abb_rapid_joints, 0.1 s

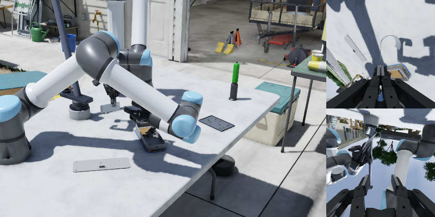R joints 23 53 67 19 72 -11, 378 -60 167, -98 -8 17, 6 -99 -13, 50. L joints 55 -3 145 178 96 68, 225 -3 141, 42 -41 -81, -13 86 -50, 0. Camera 1243 -1134 758, -51 76 -40, 83 56 2
T_ROB_R: MoveAbsJ [22.7,52.9,67.2,19.2,71.7,-11.0], vmax, fine, tool0;
T_ROB_R: g_MoveTo 49.8;
T_ROB_L: MoveAbsJ [55.1,-2.5,144.8,177.8,96.4,67.6], vmax, fine, tool0;
T_ROB_L: g_MoveTo 0.0;

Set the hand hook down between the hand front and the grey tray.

T_ROB_R: MoveAbsJ [27.6,55.6,61.3,18.1,75.4,-12.9], vmax, fine, tool0;
T_ROB_L: MoveAbsJ [55.3,-1.0,146.0,184.9,96.9,59.2], vmax, fine, tool0;
